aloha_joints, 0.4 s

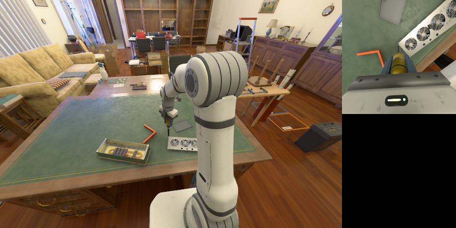R joints -12 18 112 0 50 -120, 518 95 178, 0 0 -100, -74 -67 0, 32. Torso joints 430. Base. Camera 7 140 709, 74 -9 -66, -12 -99 0
[-0.205, 0.313, 1.952, -0.003, 0.881, -2.103, 0.30, 0.430, 0.000, 0.000, 0.000]

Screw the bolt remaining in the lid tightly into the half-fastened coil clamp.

[-0.292, 0.289, 1.935, -0.004, 0.923, -2.073, 0.00, 0.430, 0.000, 0.000, 0.000]
